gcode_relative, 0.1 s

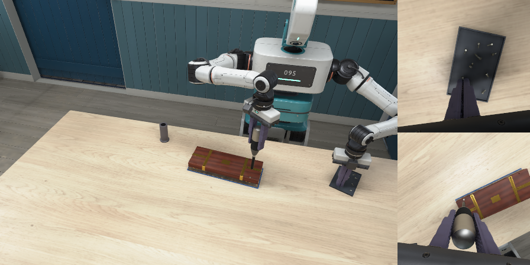R 479 -102 234, -1 1 -100, -66 -76 0, 37. L 393 270 15, 0 0 -100, 7 100 0, 2. Base. Camera 1331 -130 938, -76 -17 -62, -22 97 0

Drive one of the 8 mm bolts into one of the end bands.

T1 G91 G1 X-3.1 Y9.0 Z2.2 A0.0 B0.0 C-1.8 S0.0
T2 G91 G1 X0.3 Y-1.5 Z4.1 A-0.5 B-0.1 C0.4 S0.0
